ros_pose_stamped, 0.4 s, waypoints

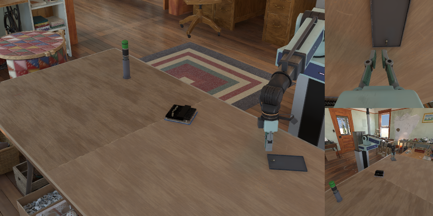R 567 163 59, 2 10 -100, 70 71 8, 15. Base. Camera 1782 924 1040, -56 -66 -50, -76 65 -1
pose: {position: {x: 0.5665, y: 0.1633, z: 0.0587}, orientation: {x: -0.377, y: -0.925, z: -0.048, w: 0.010}}
gripper: {position: 0.0147}
base: {forward: 0.0000, left: 0.0000, turn_left: 0.000}

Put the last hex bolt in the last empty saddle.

pose: {position: {x: 0.5647, y: 0.2040, z: 0.0289}, orientation: {x: -0.322, y: -0.947, z: 0.002, w: -0.001}}
base: {forward: 0.0000, left: -0.0006, turn_left: 0.000}
